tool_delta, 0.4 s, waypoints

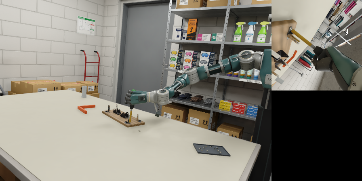R -32 269 1209, -67 9 74, -73 11 -68, 0, tips 35 64 103, 20 38 67, 6 36 67, -9 33 63, -22 31 60. Base. Camera 420, 2 18 98, 100 -9 0

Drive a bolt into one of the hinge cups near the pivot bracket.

R499501502500501499500t499501499i500509489m500508492r499511491l500508488
